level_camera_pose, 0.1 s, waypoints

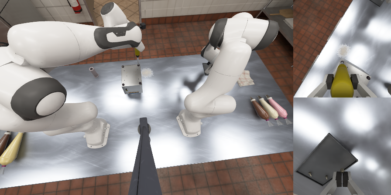R 589 839 639, 0 100 0, -72 0 -70, 2. L -64 528 607, 37 89 27, 59 0 -81, 32. Camera 889, 0 92 39, 100 0 0
R647710410500600500428500430002 L484632402537589527559500419032

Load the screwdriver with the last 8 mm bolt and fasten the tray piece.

R647710410500600500429500430000 L484632402537589527559500419000
